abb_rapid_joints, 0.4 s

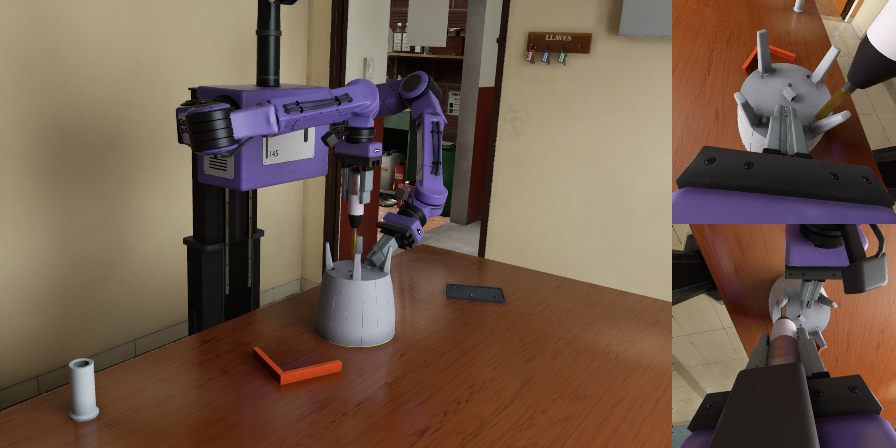R joints 95 42 97 114 55 122 120, 428 -111 295, 1 -1 -100, 100 2 1, 35. L joints 110 6 37 86 45 -40 70, 480 -102 160, -14 -81 -57, -99 17 0, 2. Torso joints 772. Base. Camera 1288 -1297 619, -59 77 -26, 79 62 4
T_ROB_R: MoveAbsJ [95.0,42.0,97.2,114.4,55.5,121.6,120.2], vmax, fine, tool0;
T_ROB_R: g_MoveTo 35.4;
T_ROB_L: MoveAbsJ [109.5,6.1,37.0,85.9,44.8,-40.1,69.5], vmax, fine, tool0;
T_ROB_L: g_MoveTo 1.9;
Set_torso [772.5];
Set_base [0.0,0.0,0.0];

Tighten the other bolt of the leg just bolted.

T_ROB_R: MoveAbsJ [94.8,42.0,97.2,114.2,55.6,121.4,120.1], vmax, fine, tool0;
T_ROB_R: g_MoveTo 25.6;
T_ROB_L: MoveAbsJ [109.4,5.8,36.8,85.6,44.7,-40.2,69.8], vmax, fine, tool0;
T_ROB_L: g_MoveTo 6.0;
